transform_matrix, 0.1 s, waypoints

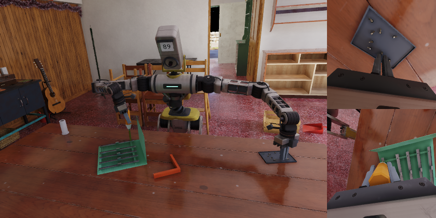R 325 -225 913, -12 23 -96, 88 48 1, 33. L 368 609 785, 0 0 -100, -62 78 0, 5. Base. Camera 1347 304 1417, -89 -27 -37, -26 96 -6
right matrix: -0.468 0.875 -0.124 0.325 0.843 0.484 0.235 -0.225 0.265 0.005 -0.964 0.913; gripper: 0.033
left matrix: -0.785 -0.620 -0.002 0.368 -0.620 0.785 0.003 0.609 -0.001 0.003 -1.000 0.785; gripper: 0.005
base: 0.000 0.000 0.000

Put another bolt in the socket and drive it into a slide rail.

right matrix: -0.467 0.876 -0.124 0.325 0.844 0.483 0.235 -0.225 0.265 0.005 -0.964 0.913; gripper: 0.023
left matrix: -0.785 -0.620 -0.001 0.368 -0.620 0.785 0.002 0.609 0.000 0.003 -1.000 0.785; gripper: 0.008
